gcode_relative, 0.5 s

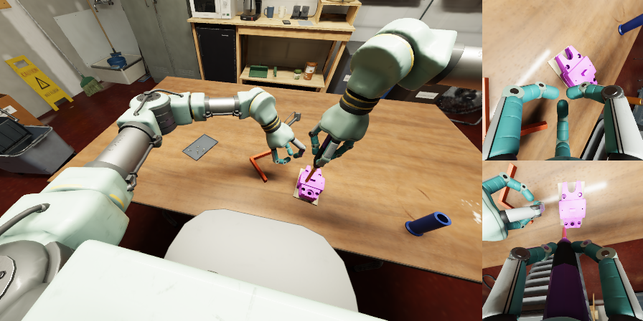R 428 -136 226, -1 4 -100, -71 -71 -2, 26, tips 0 -18 146, 19 13 147, -19 11 146. L 510 -84 108, -4 -60 -80, -27 -77 58, 14, tips 0 15 133, 13 -7 132, -13 -8 132. Base. Camera 101 16 558, 61 14 -78, 22 -98 0

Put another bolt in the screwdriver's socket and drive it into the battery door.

T1 G91 G1 X-1.4 Y-2.4 Z-14.8 A-1.0 B-0.3 C0.3 S11.2
T2 G91 G1 X15.5 Y-42.2 Z-12.8 A5.9 B8.3 C5.6 S14.2
